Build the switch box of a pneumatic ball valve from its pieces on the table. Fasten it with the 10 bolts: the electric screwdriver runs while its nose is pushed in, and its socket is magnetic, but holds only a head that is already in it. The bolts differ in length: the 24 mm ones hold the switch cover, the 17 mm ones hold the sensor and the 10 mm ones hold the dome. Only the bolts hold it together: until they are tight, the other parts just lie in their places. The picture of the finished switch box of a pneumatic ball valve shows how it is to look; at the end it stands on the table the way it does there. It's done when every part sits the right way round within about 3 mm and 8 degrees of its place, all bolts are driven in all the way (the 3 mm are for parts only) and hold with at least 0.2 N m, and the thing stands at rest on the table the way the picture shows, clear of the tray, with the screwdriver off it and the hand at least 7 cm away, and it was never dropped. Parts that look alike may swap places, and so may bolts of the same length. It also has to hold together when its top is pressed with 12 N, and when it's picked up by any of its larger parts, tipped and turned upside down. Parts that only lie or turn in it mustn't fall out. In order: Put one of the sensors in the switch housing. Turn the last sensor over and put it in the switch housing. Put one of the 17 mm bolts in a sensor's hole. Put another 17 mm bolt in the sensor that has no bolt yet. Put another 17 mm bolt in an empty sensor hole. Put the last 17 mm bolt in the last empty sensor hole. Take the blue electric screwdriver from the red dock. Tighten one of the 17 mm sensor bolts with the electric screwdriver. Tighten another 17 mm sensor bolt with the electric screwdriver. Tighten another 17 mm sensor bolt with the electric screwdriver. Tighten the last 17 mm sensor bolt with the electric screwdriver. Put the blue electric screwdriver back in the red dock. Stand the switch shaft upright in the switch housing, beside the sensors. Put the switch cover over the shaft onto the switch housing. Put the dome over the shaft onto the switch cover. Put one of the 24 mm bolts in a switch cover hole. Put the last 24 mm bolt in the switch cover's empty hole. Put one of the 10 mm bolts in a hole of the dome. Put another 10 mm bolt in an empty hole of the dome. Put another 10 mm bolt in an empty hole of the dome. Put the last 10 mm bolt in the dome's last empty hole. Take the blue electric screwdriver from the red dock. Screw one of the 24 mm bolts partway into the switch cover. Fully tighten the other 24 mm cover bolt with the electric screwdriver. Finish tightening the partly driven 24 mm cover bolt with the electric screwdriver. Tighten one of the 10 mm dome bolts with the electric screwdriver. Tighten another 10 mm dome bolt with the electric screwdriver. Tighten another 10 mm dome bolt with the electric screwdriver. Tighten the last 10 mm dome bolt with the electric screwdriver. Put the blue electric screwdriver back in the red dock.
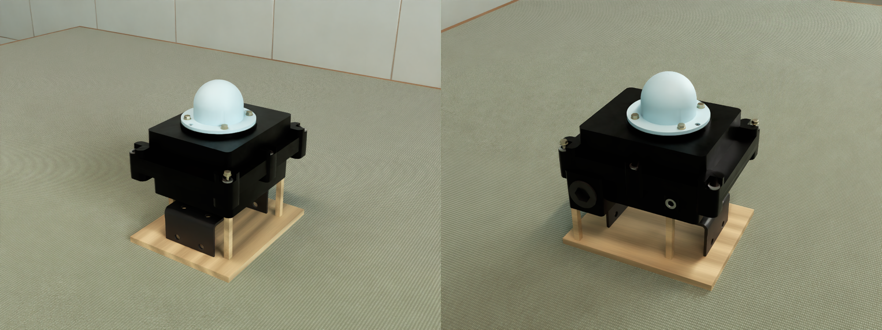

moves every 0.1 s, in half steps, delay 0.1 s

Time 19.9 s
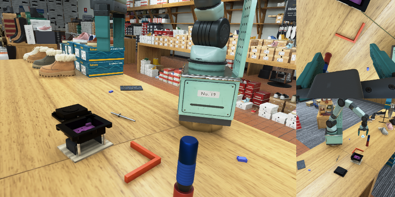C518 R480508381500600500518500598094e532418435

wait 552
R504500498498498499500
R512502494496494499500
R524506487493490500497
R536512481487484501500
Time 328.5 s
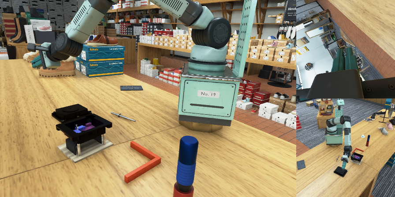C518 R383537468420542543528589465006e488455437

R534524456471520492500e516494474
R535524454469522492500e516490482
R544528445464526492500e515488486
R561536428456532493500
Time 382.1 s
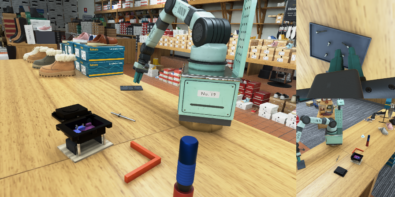C518 R484583591471596501581524554014e538466550

R503496500512466504500
R503498500513466502500
R502498501513466502500
R502496501513466502497
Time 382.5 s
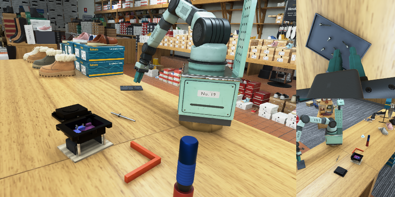C518 R484582591468595502564520574018e542466551

R504496501513466502500
R501496498513466502500
R503496500515466503500
R503496500516466502500
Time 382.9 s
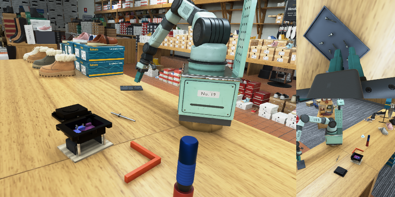C518 R485582591466594503542513590015e546466552

R503498500514470500500
R500498500512474501500
R502498501509480501500
R502498501506486502500
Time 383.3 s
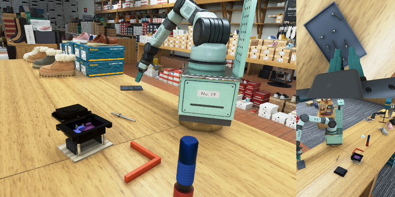C518 R485581591464593505521503598015e550467553

R501498498504492501500
hold
R500500500
hold
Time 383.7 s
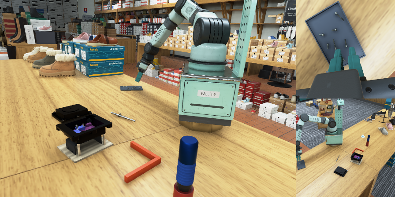C518 R485581591463593505514500599015e551466553

hold
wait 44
R498502499498498503500
R498504499497496508500
R496506499497496515500
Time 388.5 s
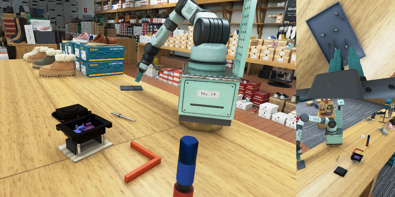C518 R485581591461592504513501599015e552467553

R493508500495496521500
R491510499495496528500
R491510499498496533500
R492512501503498537500
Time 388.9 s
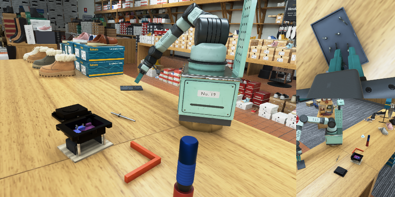C518 R484583590446584500510506599015e563476557

R492512501507500535500
R492512504510504531500
R492512504510506524500
R495512504507506517500
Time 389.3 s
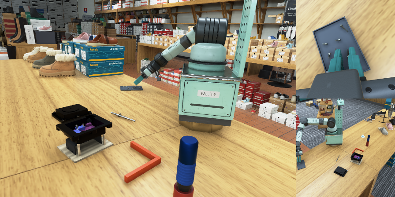C518 R482585591428569505509503600015e580493558

R493510503506504512500
R494510501
R498508499
hold
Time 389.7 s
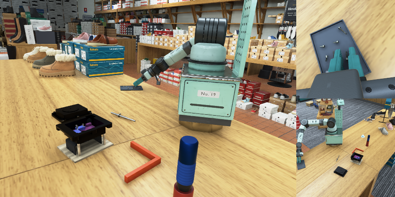C518 R481587591424564509512500599015e585502557

R500502500
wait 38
R500502500
R497506500
R497508500
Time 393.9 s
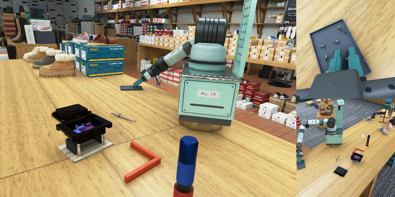C518 R481588591424564509512500599015e585503557

hold
R500504500
R500504500
R500504500
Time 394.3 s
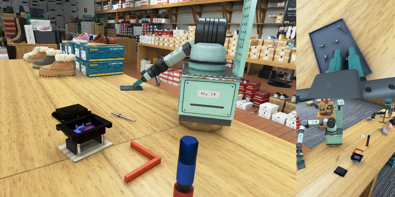C518 R480589591424564509512500599015e585504557

hold
R500502500
hold
R500502500500500500497
hold
R500500500500500500497
R500500500500500500497
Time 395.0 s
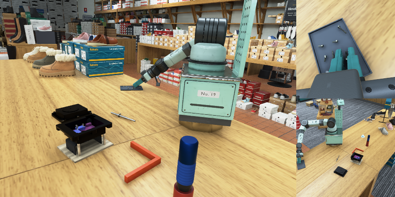C518 R480589592423564509512500599012e585504557

hold
R500500500500500500497
hold
hold
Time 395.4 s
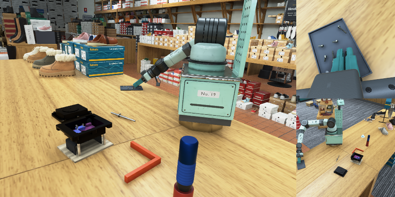C518 R480589591423564509512500599006e585504557

R500502500
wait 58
R500500500
R500496500
R497488498
R492480494498502499500
R480474486500508497500
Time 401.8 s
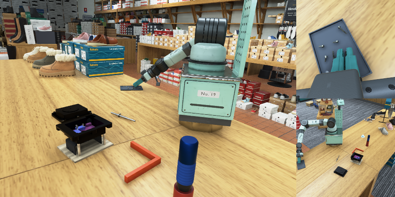C518 R480588591423564509512500599006e585503557

R469470475501514498500
R449468461501520498500
R438472449498526499500
R431472439498530496500e371406494
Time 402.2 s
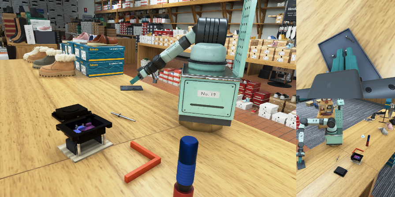C518 R474582586425565516521500598006e577491558

R435478436499532494500
R434478431499534494500
R438480429497534493500
R438480424496534492500
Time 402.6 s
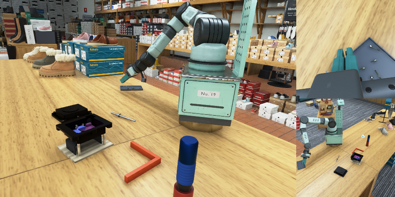C518 R460577573433567532543500590006e549473555

R444482423496534492500e380458441
R446484417494534491500
R451486416491534491500
R455486412491534491500e409478431
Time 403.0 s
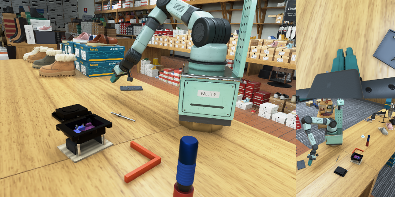C518 R448573556446572544564500577006e523464543

R458486411490534490500
R462488412490534490500e432492437
R462486405489534492500
R468490406486534492500
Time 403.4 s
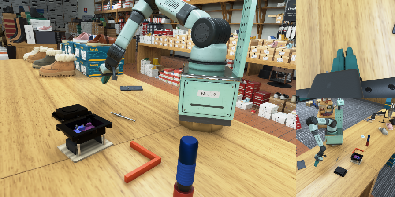C518 R439570537463578551581500559006e506460528

R471490403486534492500e452510451
R478492406486532492500
R481492406485532494500
R483492407482532494500
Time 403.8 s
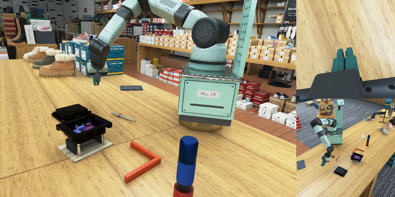C518 R434568520478584550592500540006e496461517

R487492407481532496500
R490492407482532497500e474518471
R494492408482530497500
R497492404480530498500
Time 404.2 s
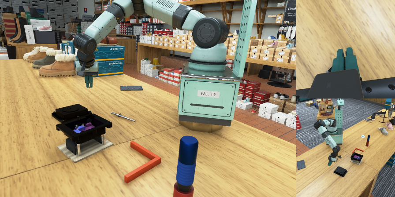C518 R431566500492590542599501517006e489464509

R497494407480530501500
R500494407479530502500
R503494409479530502500
R506494409479530502500
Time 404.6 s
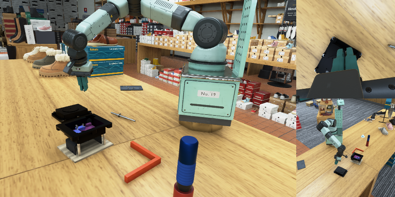C518 R430565477502596528600501492006e485467503

R509496408478530504500
R511496412478528507500e495504494
R513498416480528508500
R513498416479528509500
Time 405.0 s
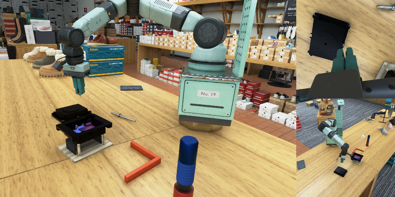C518 R432564458503599512595500470006e483467500

R515496417479528509500
R518496422479528509500
R520498421479528512500
R522498420478528514500
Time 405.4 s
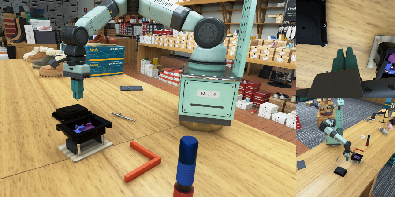C518 R435563440498600496587500451006e483466498

R523498423480526515500
R523498426481526516500
R524498429481526516500e502468462
R526498433483528517500
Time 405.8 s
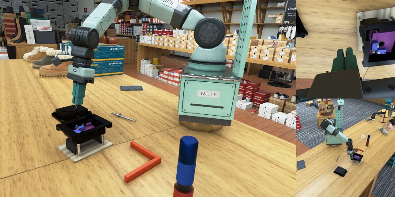C518 R440562424485597483575501434006e484460492

R529498432482528519500e502468445
R529498435483526520500
R531502439484526518500
R529504445486524520500
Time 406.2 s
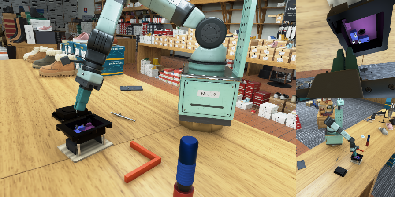C518 R446562410468592476562501421006e484454482

R525508454487522518500
R519514462490516515500
R512522476493512510500
R506524487
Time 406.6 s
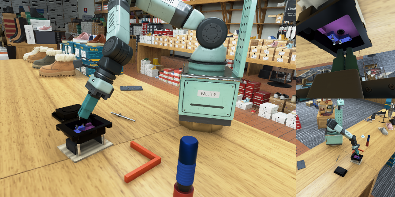C518 R452564399454585474549500413006e480461477

R502524494
R498520499
R500514500
hold
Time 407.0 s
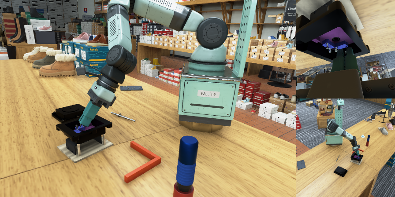C518 R453569398452583474547499412006e478467475

hold
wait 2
R500502500
hold
hold
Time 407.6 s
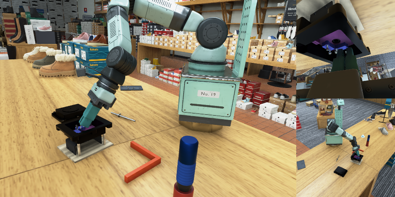C518 R453570398451583474547500412006e477468475

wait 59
R497500500
R496502499
R495504497
R493506495
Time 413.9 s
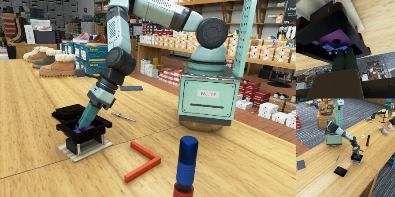C518 R452570397452584474547499412006e477468475

R493506495
R493506495
R495506497
R497506498
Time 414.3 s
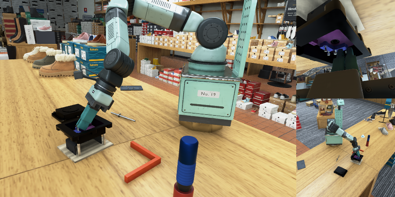C518 R451572396452584474547500412006e477469474

R498506499
R498506499
R500504500
R500502500
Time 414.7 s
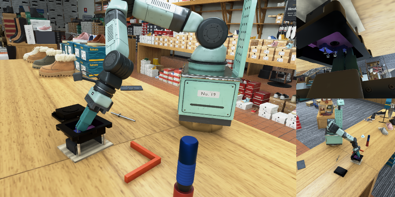C518 R451573396452584474547500412006e476470473

R500502500
hold
R500502500
hold
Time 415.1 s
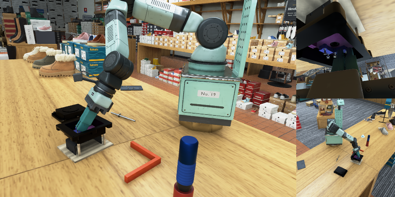C518 R451573396452584474547500412006e476471473

R500502500
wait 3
R500502500
hold
hold
